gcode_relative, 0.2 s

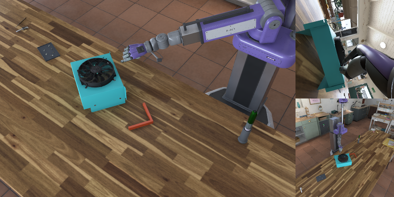R 565 -539 158, 28 -69 -67, 88 -9 46, 0, tips 15 37 122, 16 63 122, 7 33 74, -8 29 67, -17 31 60. Base. Camera 1499 288 1344, -52 -37 -77, -58 81 0

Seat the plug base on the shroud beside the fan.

G91 G1 X4.4 Y-23.8 Z4.8 A-3.3 B2.0 C7.2 S0.0
